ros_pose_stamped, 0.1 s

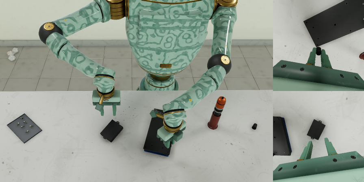R 430 -272 891, 0 0 -100, 0 -100 0, 41. L 563 -16 856, -2 2 -100, -62 79 3, 17. Base. Camera 1143 -168 1772, -69 2 -72, 1 100 1
right_pose: {position: {x: 0.4297, y: -0.2724, z: 0.8913}, orientation: {x: -1.000, y: 0.001, z: 0.001, w: 0.001}}
right_gripper: {position: 0.0409}
left_pose: {position: {x: 0.5626, y: -0.0163, z: 0.8559}, orientation: {x: 0.326, y: -0.945, z: -0.014, w: 0.006}}
left_gripper: {position: 0.0171}
base: {forward: 0.0000, left: 0.0000, turn_left: 0.000}

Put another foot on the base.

right_pose: {position: {x: 0.4295, y: -0.2720, z: 0.8914}, orientation: {x: -1.000, y: 0.001, z: 0.002, w: 0.001}}
left_pose: {position: {x: 0.5649, y: -0.0172, z: 0.8412}, orientation: {x: 0.304, y: -0.953, z: -0.015, w: 0.000}}
left_gripper: {position: 0.0000}
base: {forward: -0.0001, left: -0.0001, turn_left: 0.000}
